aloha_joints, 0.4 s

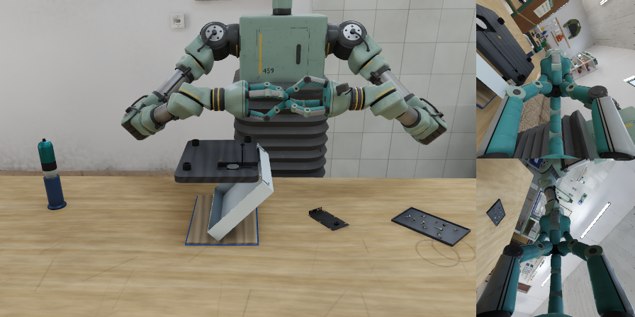R joints 35 41 -36 122 -75 51 117, 399 -16 276, 0 100 1, 1 -1 100, 13, tips 0 -15 144, 11 6 144, -13 8 144. L joints 35 38 -36 122 -81 52 -59, 401 1 276, 0 -100 0, 0 0 100, 14, tips 0 16 145, 13 -7 144, -12 -7 144. Torso joints 321. Base. Camera 1416 -90 515, -93 -4 -37, -4 100 -1
[0.614, 0.662, -0.624, 2.132, -1.411, 0.902, -1.022, 0.10, 0.000, 0.016, 0.145, 0.013, -0.007, 0.144, -0.012, -0.007, 0.144, 0.611, 0.717, -0.625, 2.124, -1.303, 0.889, 2.037, 0.09, 0.000, -0.015, 0.144, 0.011, 0.006, 0.144, -0.013, 0.008, 0.144, 0.321, 0.000, 0.000, 0.000]

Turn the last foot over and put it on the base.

[0.615, 0.661, -0.625, 2.132, -1.413, 0.900, -1.019, 0.00, 0.000, 0.010, 0.142, 0.005, -0.002, 0.139, -0.005, -0.003, 0.140, 0.611, 0.716, -0.626, 2.124, -1.303, 0.889, 2.038, 0.00, 0.000, -0.011, 0.142, 0.003, 0.004, 0.140, -0.002, 0.003, 0.139, 0.321, 0.000, 0.000, 0.000]
